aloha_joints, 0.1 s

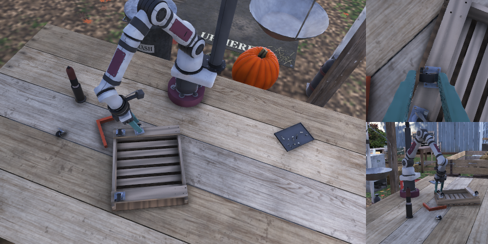R joints 24 34 107 -9 68 -1, 303 -99 96, -23 26 -94, 75 66 0, 33. Camera 806 200 986, -54 -13 -83, -33 94 7
[0.423, 0.595, 1.861, -0.162, 1.195, -0.019, 0.41]

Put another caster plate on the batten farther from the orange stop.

[0.422, 0.597, 1.867, -0.156, 1.183, -0.016, 0.41]
